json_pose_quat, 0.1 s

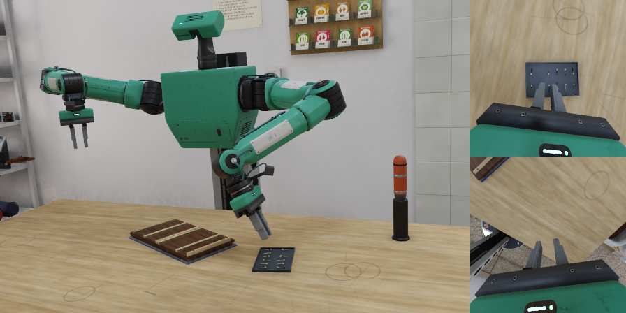R 482 -292 272, -1 0 -100, 70 -71 -1, 24. L 638 443 67, -2 44 -90, 100 5 0, 13. Base. Camera 1797 937 528, -88 -43 -19, -42 90 -8
{"right": {"position": [0.482, -0.292, 0.272], "rotation": [0.002, -0.925, -0.379, 0.002], "gripper": 0.024}, "left": {"position": [0.638, 0.443, 0.067], "rotation": [0.162, -0.670, -0.707, -0.156], "gripper": 0.013}, "base": [0.000, 0.000, 0.000]}

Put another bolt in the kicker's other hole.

{"right": {"rotation": [0.003, -0.925, -0.379, 0.002]}, "left": {"position": [0.638, 0.460, 0.055], "rotation": [0.222, -0.636, -0.713, -0.198]}}
